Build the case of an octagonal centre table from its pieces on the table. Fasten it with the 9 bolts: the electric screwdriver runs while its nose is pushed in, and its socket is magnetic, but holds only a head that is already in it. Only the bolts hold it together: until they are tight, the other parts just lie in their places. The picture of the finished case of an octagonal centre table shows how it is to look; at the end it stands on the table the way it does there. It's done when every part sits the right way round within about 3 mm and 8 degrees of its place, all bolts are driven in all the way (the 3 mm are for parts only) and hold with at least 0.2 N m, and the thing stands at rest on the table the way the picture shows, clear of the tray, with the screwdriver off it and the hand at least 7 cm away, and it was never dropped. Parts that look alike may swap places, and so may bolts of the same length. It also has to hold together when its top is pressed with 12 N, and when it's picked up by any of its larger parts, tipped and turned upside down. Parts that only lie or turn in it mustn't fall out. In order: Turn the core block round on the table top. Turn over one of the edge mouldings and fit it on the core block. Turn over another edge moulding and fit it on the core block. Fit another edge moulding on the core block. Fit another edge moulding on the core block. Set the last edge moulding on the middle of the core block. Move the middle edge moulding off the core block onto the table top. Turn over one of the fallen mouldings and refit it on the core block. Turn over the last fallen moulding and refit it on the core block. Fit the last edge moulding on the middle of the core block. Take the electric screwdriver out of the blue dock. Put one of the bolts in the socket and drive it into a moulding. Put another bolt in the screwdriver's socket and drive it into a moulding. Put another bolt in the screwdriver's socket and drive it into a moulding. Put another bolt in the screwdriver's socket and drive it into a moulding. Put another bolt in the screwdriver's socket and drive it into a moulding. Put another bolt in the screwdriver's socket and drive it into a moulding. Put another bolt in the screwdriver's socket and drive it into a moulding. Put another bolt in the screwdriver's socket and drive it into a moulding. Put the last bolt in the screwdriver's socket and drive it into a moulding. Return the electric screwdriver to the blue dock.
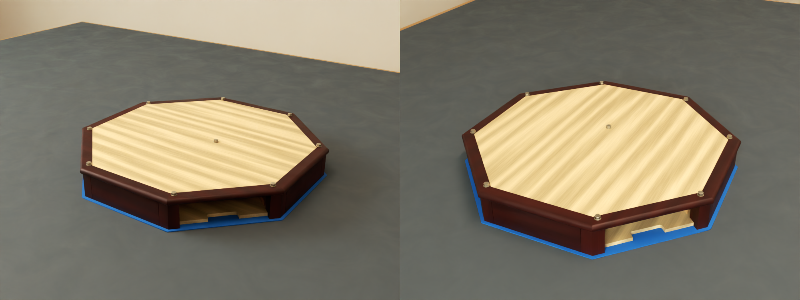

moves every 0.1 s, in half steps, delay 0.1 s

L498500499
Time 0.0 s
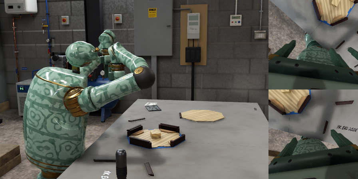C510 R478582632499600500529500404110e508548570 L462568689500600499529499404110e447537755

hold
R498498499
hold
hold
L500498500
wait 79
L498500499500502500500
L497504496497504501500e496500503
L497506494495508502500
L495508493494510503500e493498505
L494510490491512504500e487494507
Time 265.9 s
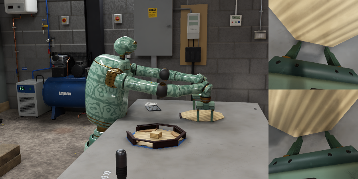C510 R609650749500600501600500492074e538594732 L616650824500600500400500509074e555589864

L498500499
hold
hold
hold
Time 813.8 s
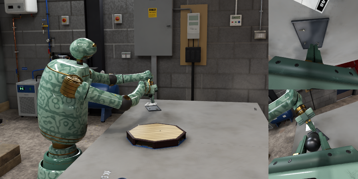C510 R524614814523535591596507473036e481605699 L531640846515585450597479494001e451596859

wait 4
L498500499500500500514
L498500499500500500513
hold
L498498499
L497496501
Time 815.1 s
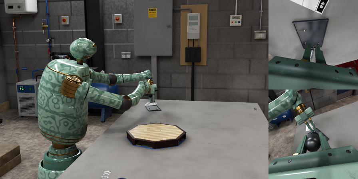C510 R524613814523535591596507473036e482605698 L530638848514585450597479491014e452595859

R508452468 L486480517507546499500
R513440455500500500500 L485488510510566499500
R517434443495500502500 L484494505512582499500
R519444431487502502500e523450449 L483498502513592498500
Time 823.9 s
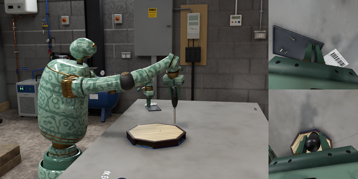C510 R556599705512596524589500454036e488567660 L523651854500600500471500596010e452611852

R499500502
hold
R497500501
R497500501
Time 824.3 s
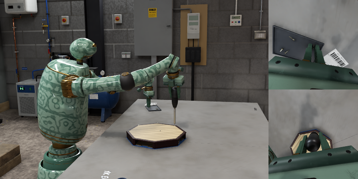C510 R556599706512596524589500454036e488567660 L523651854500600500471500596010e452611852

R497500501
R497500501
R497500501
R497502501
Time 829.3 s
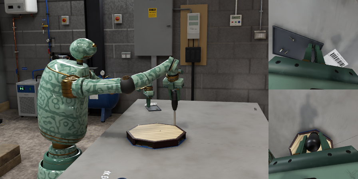C510 R556603706513596524589500454036e488571659 L522651854500600500471500596010e452611852

hold
hold
R499512502
hold
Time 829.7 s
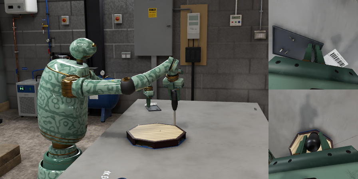C510 R556603706513596524589500454036e488573660 L522651854500600500471500596010e452611852

hold
R498510499
hold
hold
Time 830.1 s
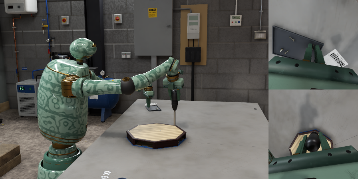C510 R556603706512596524589500454036e488573660 L522651854500600500471500596010e452611852

R497512501 L500500500500500500489
hold
hold
R500510500501500503500
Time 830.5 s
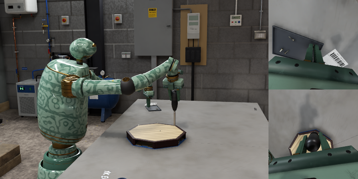C510 R556604706513596524589500454036e488573660 L522651854500600500471500596006e452611852

L500498500
L500494500
R498512499 L501488498
L505488498
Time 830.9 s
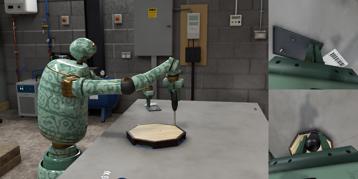C510 R556604706512596524589500454036e488573660 L522650854500600500471500596006e452611852

L510492499
L510502499
L504510500
L502510501
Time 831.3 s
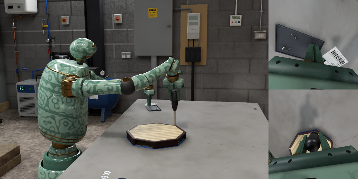C510 R556604706513596524589500454036e488573660 L524649854500600500471500596006e454610851

L500506500500500500514
L500502500500500500507
hold
hold
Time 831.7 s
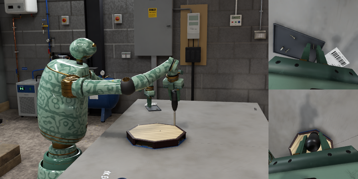C510 R556604706513596524589500454036e488573660 L524650854500600500471500596013e454611851

hold
L498496499
L498494499
L493496496
L488500496
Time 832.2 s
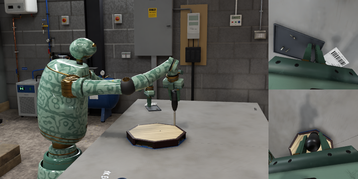C510 R556604706513596524589500454036e488573660 L524650854500600500471500596013e453611851

L489504499
L496504498
L499502497
hold
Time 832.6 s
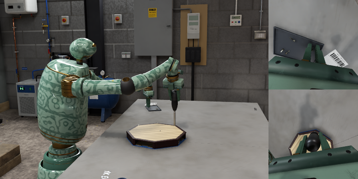C510 R556604706513596524589500454036e488573660 L522650854500600500471500596013e452611852

L500500500500500500487
L500500500
hold
hold
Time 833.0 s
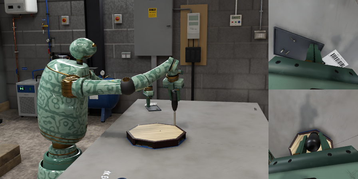C510 R556604706513596524589500454036e488573660 L522651854500600500471500596001e452611852

hold
L500498500
L500492500
L500480500
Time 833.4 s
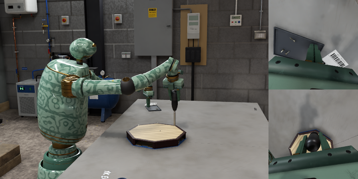C510 R556604706513596524589500454036e488573660 L522650854500600500471500596001e452611852

L500466500
L500458500
L500458500
L500468500
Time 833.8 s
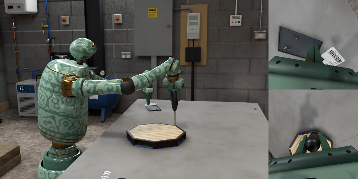C510 R556604706513596524589500454036e488573660 L522643854500600500471500596001e452606854

L502480501
hold
hold
hold
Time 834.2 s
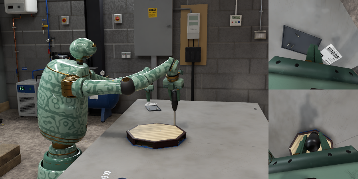C510 R556604706513596524589500454036e488573660 L522639854500600500471500596001e453605855

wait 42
R498508499
R497504501
R497492501
R496480503 L498498499500498500500
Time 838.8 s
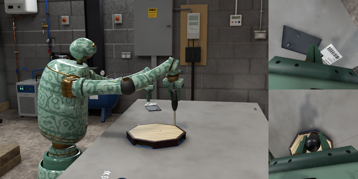C510 R556603706513596524589500454036e488573660 L522639854500600500471500596001e453605855

R496466507502500501500 L498500499497490501500
R492450514504500500500 L498500499496476503500
R487458532506500497500 L500502500494456503500
R484476550507502495500 L503504499490436506500
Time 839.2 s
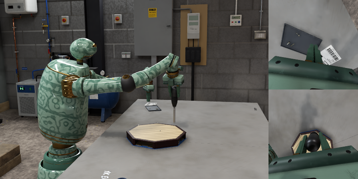C510 R555596708512596526589501454036e489569662 L522640854499600498458501591001e454604855

R478494570510502494500 L504506500488420509500
R474510586514500492500 L504506500489410512500
R474518590516500491500 L506504497490406515500
R473522592518500492500 L505504498489404517500
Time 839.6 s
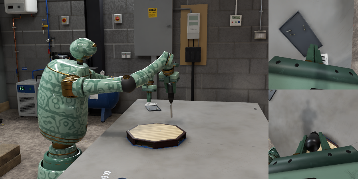C510 R551596725518593533589500453036e489573664 L524641854495599487413502549001e456600854

R471520591518498492500 L505504498490408518500
R469518590518498492500 L504504500492408519500
R470516589518498492500 L504504500493410521500
R472516589521498491500 L504504500492412523500
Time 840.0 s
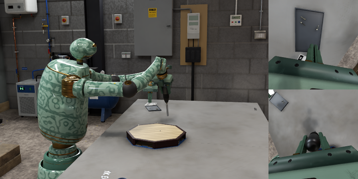C510 R545601744523586545589500454036e490581668 L525642853494597476403489480001e458597854

R472516589521496491500 L505504498492412523500
R471514591521494491500 L504504500493412526500
R467514594524494490500 L506502501492412527500
R467514594524494490500 L507502499492412527500
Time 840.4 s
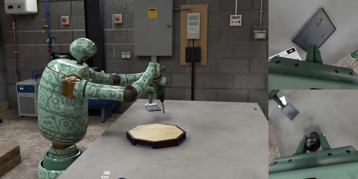C510 R539605764527576559590501457036e489590675 L527643853495594466440470426001e459595853

R471514591524494493500 L507502499493412530500
R471514596525494491500 L506502501492412532500
R472514594525492491500 L509504500490412531500
R470514593527492492500 L509504500490412531500
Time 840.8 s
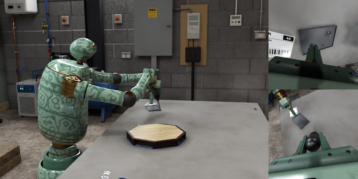C510 R533609785528563573592503462036e486599685 L529644853499591458506458410001e460594853

R471514591529492493500 L508502502489414533500
R470514589529490493500 L508502502489412533500
R472512581526490494500 L509504500488412535500
R474510568521492495500 L508504502488416535500
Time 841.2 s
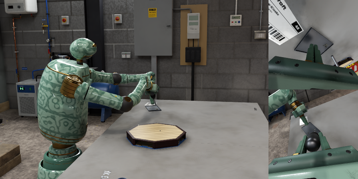C510 R527612805525545586595506469036e481608697 L531645854507587452570461440001e459594854

R483506548515496497500 L506498497488426530500
R489502528511498497500 L503492490489440524500
R493500512 L500488484492460514500
L497486480495478509500
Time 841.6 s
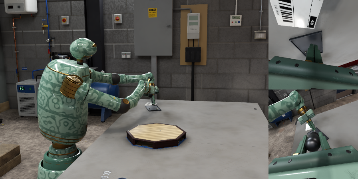C510 R523614815523536591596507473036e478610702 L532645853514585450596476487001e455594857

L495486484498490504500
L495488488
L497492494
hold
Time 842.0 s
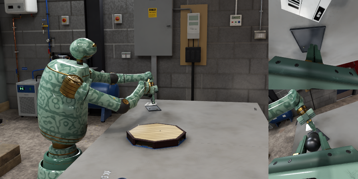C510 R523614815523536591596507473036e478610702 L532643850516585450597478494001e453594859

hold
hold
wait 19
L495496497
L494496494
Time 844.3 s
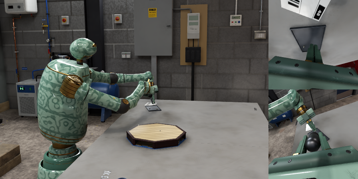C510 R524614815523536591596507473036e478610702 L532643849516585450597478494001e453594859

L493494492
L493490492
L493490492
L495492493
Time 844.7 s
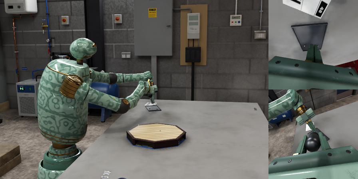C510 R524614815523536591596507473036e478610702 L531641848516585450597478494001e451594860

L496492491
L497492489
L498490487
L498490487
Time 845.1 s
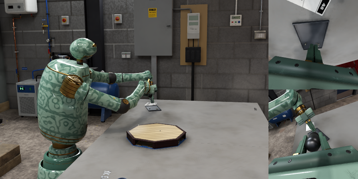C510 R523614814523536590596507473036e478610702 L530640847516586451597478494001e450594861

L498490487
L497490489
L498492492
hold
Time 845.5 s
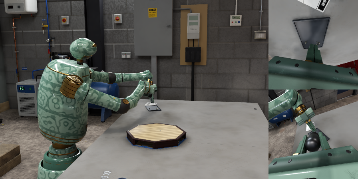C510 R523613814522536591596507474036e478610702 L530640845516586451597478494001e449593861

hold
L500496496
L501498498
L500500500
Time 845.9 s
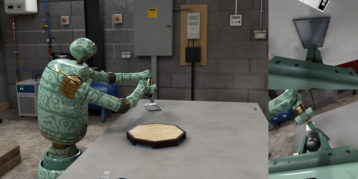C510 R523614814522536591596507473036e478610702 L530640846516586451597478494001e450594861

L502500501
hold
hold
R499498502503500499500
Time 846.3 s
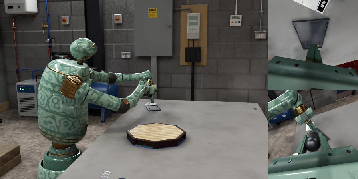C510 R523614815523536590596507473036e478610702 L530640846516585450597478494001e450594861

hold
hold
hold
hold
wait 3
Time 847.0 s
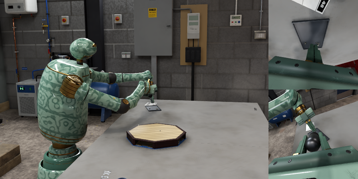C510 R523614815523536591596507473036e478610702 L530640846516585450597478494001e450594861

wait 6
L499498497499500502514
hold
hold
R498496499
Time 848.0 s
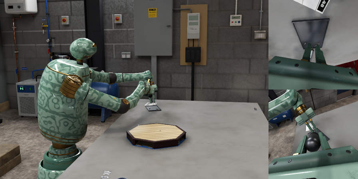C510 R524614815523535591596507473036e478610702 L530640846515585450598479494015e451594860

L499496502
L497492505
R500494496 L496484512501504498500
R501486489 L496476520503508495500
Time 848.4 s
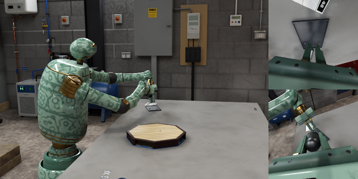C510 R524614815523535591596507473036e478610702 L530639847515585450598479493015e451593861

R505474478 L496476520506520489500
R508458464 L495482513508538481500
R513448450500500500500 L497488505513556473500
R517442443498500499500 L499492497517570468500
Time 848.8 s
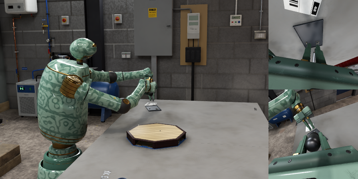C510 R525608809523535591596507473036e481608696 L530635851514586451591469471015e452592860

R520444434496502500500 L502496492519580465500
R523456424489504503500 L503498490517582464500
R525470416482508504500e523456440 L501502489516584466500
R529480409477510505500 L500500491518584467500
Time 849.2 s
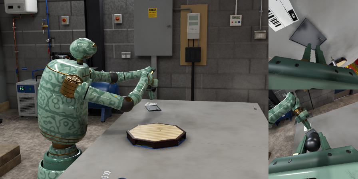C510 R530598794524542587595507470036e486600684 L530635849509589456548457423015e455593858

R531490405474512506500 L499498490515584467500
R532496404471512507500 L499500490514584469500
R532498404471512507500 L500500491514584469493
R530496403473514508500 L502500492513586471500
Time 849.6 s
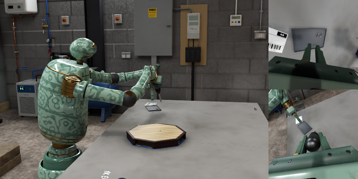C510 R538596771529563572592503460036e489590673 L530635847506593463472466410006e457595856

R530496403476514507500 L502500492514586474500
R529494404477514508500 L500500491514588474500
R527494403477514508500 L500500491512586474500
R526492402477516508500 L499500493511586476500
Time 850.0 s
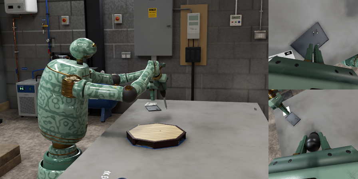C510 R544596752532575559587501451036e489582664 L531636846503595470422483439006e459597853

R527494401479516509500 L500498491512588477500
R528492402481516510500 L500498491511588479500
R528492402483516511500 L502500492510590481500
R526492405485516510500 L502500492511590483500
